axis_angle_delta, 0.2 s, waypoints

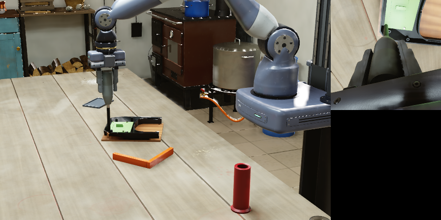R 598 -145 170, 1 0 -100, -100 0 -1, 37. Base. Camera 999 1424 604, -34 -89 -30, -93 36 -1

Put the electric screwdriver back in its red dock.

position: 0.3 0.5 0.0; rotation: -0.79 0.61 -0.12 2.7; gripper: 2.7
base: 0.0 0.0 0.0
